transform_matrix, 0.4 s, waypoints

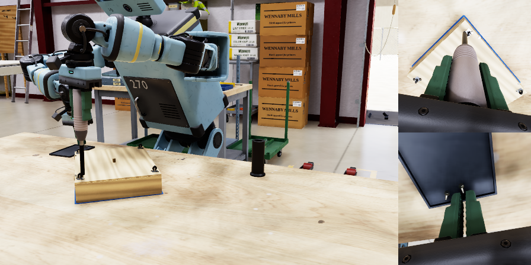R 331 -161 784, -17 -4 -98, 25 -97 0, 6. L 655 304 991, 1 -5 -100, -1 -100 5, 33. Base. Camera 1254 1145 1168, -77 -60 -22, -61 79 -1
right matrix: 0.953 0.252 -0.169 0.331 0.248 -0.968 -0.044 -0.161 -0.174 0.000 -0.985 0.784; gripper: 0.006
left matrix: 1.000 -0.011 0.008 0.655 -0.010 -0.999 -0.053 0.304 0.009 0.053 -0.999 0.991; gripper: 0.033
base: 0.000 0.000 0.000

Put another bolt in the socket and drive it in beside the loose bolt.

right matrix: 0.953 0.253 -0.167 0.330 0.249 -0.968 -0.044 -0.161 -0.173 0.000 -0.985 0.776; gripper: 0.008
left matrix: 1.000 -0.011 0.008 0.655 -0.011 -0.999 -0.053 0.304 0.009 0.053 -0.999 0.989; gripper: 0.001
